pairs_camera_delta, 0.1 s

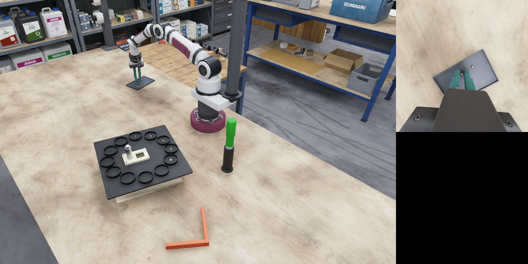R -359 -312 1697, -6 69 72, 94 -20 27, 11. Camera 810, 1 -79 -61

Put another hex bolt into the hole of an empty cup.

position x=+0 y=+4 z=+0 rotation rx=+0.1 ry=-0.1 rz=+0.1
